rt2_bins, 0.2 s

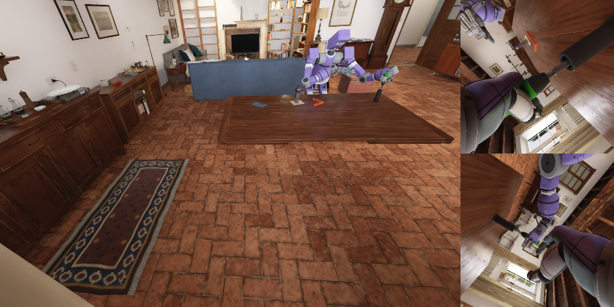R 472 132 993, 97 23 -7, -23 97 2, 26, tips 15 19 125, 15 75 125, 6 44 74, -10 40 66. L 656 365 967, 98 -16 -14, 18 97 14, 0, tips 14 -39 122, 18 -47 124, 6 -40 77, -10 -37 74. Base. Camera 2594 -934 1571, -80 -9 -59, -7 100 -5

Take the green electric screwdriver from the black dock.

0 128 128 128 128 128 128 187 128 128 128 128 128 128 128 128 128 128 128 128 128 128 162 128 128 128 255 128 127 127 129 129 127 128 129 127 128 128 128 128 128 128
